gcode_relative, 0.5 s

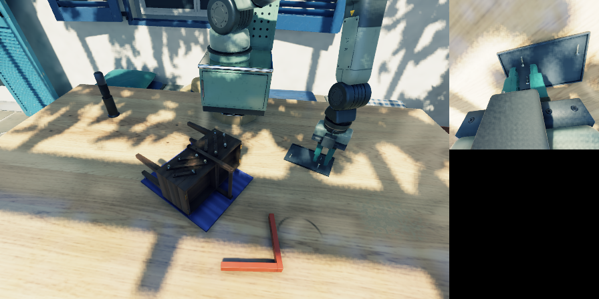R 279 311 28, 1 0 -100, -44 -90 0, 22. Camera 816 61 502, -74 -9 -66, -14 99 1

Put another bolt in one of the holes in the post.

G91 G1 X0.1 Y0.2 Z-9.8 A0.1 B0.2 C0.5 S13.2
